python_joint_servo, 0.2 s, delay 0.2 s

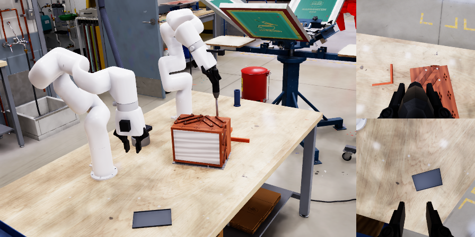R joints 34 -33 -43 128 -22 79 -112, 400 -451 290, 0 0 -100, 92 40 0, 34. L joints 33 -26 9 123 -22 64 -123, 420 100 400, 51 9 -86, 16 -99 0, 34. Camera 1299 -1315 907, -57 73 -39, 80 59 -7
right.servo_j([0.600, -0.580, -0.744, 2.234, -0.390, 1.374, -1.953])
right.gripper.move(0.034)
left.servo_j([0.568, -0.454, 0.163, 2.140, -0.388, 1.122, -2.143])
left.gripper.move(0.034)

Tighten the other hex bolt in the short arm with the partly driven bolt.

left.servo_j([0.571, -0.451, 0.159, 2.134, -0.374, 1.126, -2.148])
left.gripper.move(0.000)
